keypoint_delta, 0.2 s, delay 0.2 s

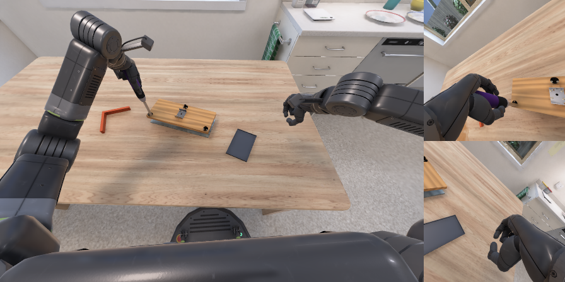R 274 396 343, 0 100 -1, -6 1 100, 1, tips 17 35 106, 18 59 107, 6 43 74, -10 40 66, -21 39 60. L -282 352 462, -3 100 -9, 31 -8 -95, 30, tips 21 -24 123, 23 -67 125, 6 -70 125, -11 -44 56, -22 -42 51. Base. Head -3 53. Camera 559, 0 85 53, 100 0 0

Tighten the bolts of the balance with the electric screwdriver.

R500500499t500500500i500500500m500500499r500500500l500500500 L500500499499501504502500496t500499499i500500500m500500500r501500500l501500500 B500500500
